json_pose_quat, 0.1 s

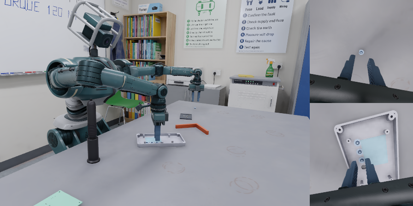R 459 -70 34, -1 1 -100, -58 82 1, 19. L 395 683 69, 0 0 -100, 86 51 0, 30. Base. Camera 856 -839 379, -46 86 -22, 88 48 2
{"right": {"position": [0.459, -0.070, 0.034], "rotation": [0.001, 0.303, -0.953, -0.004], "gripper": 0.019}, "left": {"position": [0.395, 0.683, 0.069], "rotation": [0.000, 0.496, 0.868, 0.001], "gripper": 0.030}, "base": [0.000, 0.000, 0.000]}

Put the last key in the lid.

{"right": {"position": [0.459, -0.083, 0.061], "rotation": [0.002, 0.289, -0.957, -0.004], "gripper": 0.028}, "left": {"position": [0.395, 0.683, 0.044], "rotation": [0.000, 0.496, 0.869, 0.001]}}
